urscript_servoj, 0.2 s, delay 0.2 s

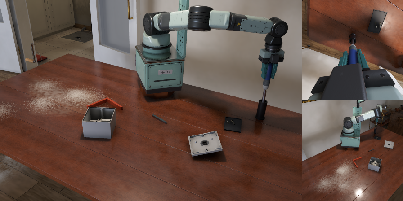R joints -100 72 76 76 -69 80 92, -417 393 230, -3 2 -100, 98 -18 -3, 29. Camera 419 1519 820, -21 -85 -49, -97 24 1
servoj([-1.7452, 1.2539, 1.3305, 1.3189, -1.2125, 1.3962, 1.6076])
rq_move(175)

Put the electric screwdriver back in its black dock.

servoj([-1.7691, 1.3577, 1.3192, 1.3014, -1.3082, 1.3806, 1.6275])
rq_move(254)
